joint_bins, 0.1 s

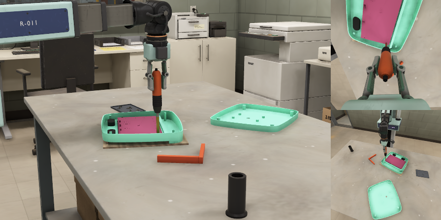R joints -12 92 73 73 3 -90 103, 643 142 196, 2 7 -100, 100 -1 2, 30. Torso joints 675. Base. Camera 56 -1239 473, 40 89 -23, 91 -41 -1

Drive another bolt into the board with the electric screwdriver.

128 128 129 129 127 127 114 54 128 128 128 128
